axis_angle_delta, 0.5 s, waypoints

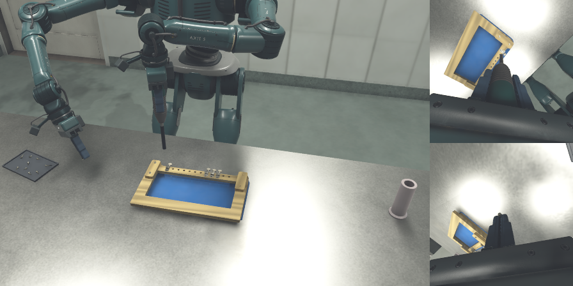R 525 -209 66, 17 47 -87, -56 -68 -48, 2. L 490 35 259, -1 0 -100, -92 -40 1, 36. Base. Camera 1361 393 832, -77 -18 -61, -23 97 0

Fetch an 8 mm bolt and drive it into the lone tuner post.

right position: -1.8 7.3 0.4; rotation: 0.14 -0.66 0.74 42.4; gripper: 0.0
left position: 0.0 0.0 0.1; rotation: 0.00 -0.01 1.00 1.5; gripper: 0.1
base: 0.0 0.0 0.0
